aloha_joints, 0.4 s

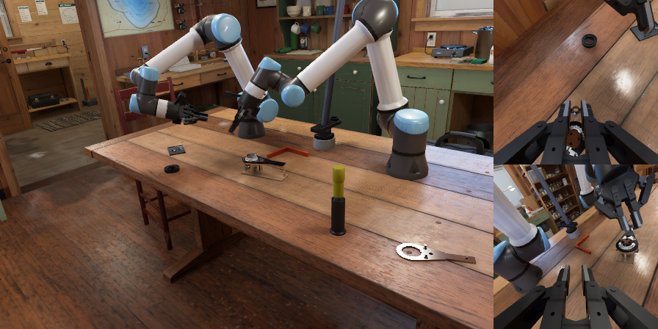R joints -16 24 92 45 70 -151, 452 -308 214, -75 58 -30, 66 66 -36, 18. L joints 43 16 111 162 91 -8, 445 -118 197, 43 -38 -82, -75 -66 -9, 15. Camera 1416 995 641, -63 -68 -38, -71 70 -8
[0.752, 0.278, 1.940, 2.828, 1.590, -0.132, 0.18, -0.285, 0.420, 1.601, 0.779, 1.218, -2.636, 0.21]

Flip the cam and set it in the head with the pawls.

[0.699, 0.226, 1.849, 2.300, 1.571, -0.466, 0.15, -0.284, 0.420, 1.598, 0.778, 1.218, -2.635, 0.21]
